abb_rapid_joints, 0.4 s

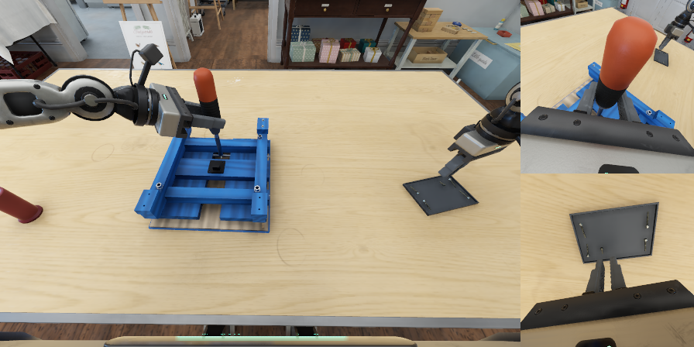R joints 44 67 -42 78 -105 91 164, 438 -482 49, -1 3 -100, -34 94 3, 12. L joints 98 60 -111 115 -72 16 -22, 482 99 180, 43 -76 -49, -87 -50 0, 36. Torso joints 346. Base. Head 0 52. Camera 115 0 452, 61 0 -79, 0 -100 0
T_ROB_R: MoveAbsJ [44.4,67.0,-42.1,78.4,-104.9,91.2,164.5], vmax, fine, tool0;
T_ROB_R: g_MoveTo 11.7;
T_ROB_L: MoveAbsJ [98.1,60.3,-111.2,115.0,-72.4,16.2,-22.2], vmax, fine, tool0;
T_ROB_L: g_MoveTo 36.0;
Set_torso [346.3];
Set_base [0.0,0.0,0.0];
Set_head [0.1,52.1];

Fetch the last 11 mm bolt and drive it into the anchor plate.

T_ROB_R: MoveAbsJ [42.5,66.5,-42.9,77.5,-107.3,88.4,170.0], vmax, fine, tool0;
T_ROB_L: MoveAbsJ [98.1,60.4,-111.1,115.1,-72.3,16.2,-22.3], vmax, fine, tool0;
T_ROB_L: g_MoveTo 26.2;
